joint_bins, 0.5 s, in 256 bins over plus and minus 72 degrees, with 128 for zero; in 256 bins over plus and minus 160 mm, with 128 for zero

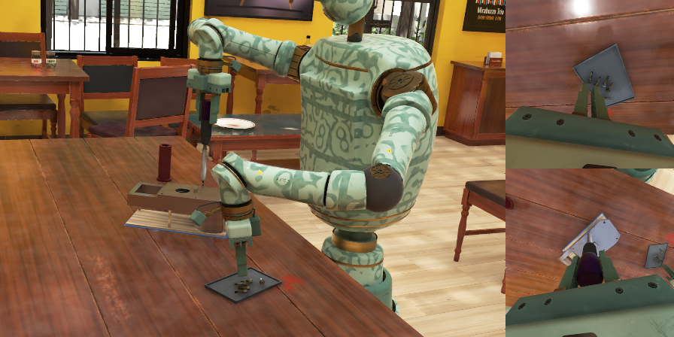R joints 113 40 -91 118 140 -112 85, 412 -145 1048, 0 1 -100, -50 87 0, 35. L joints 62 45 -64 93 110 -121 -115, 475 282 821, -15 5 -99, -32 -95 0, 8. Torso joints 297. Base. Camera 1017 1432 1423, -41 -87 -29, -91 41 8

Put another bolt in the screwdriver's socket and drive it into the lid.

128 128 128 128 128 128 128 57 128 128 128 128 128 128 128 20 128 128 128 128
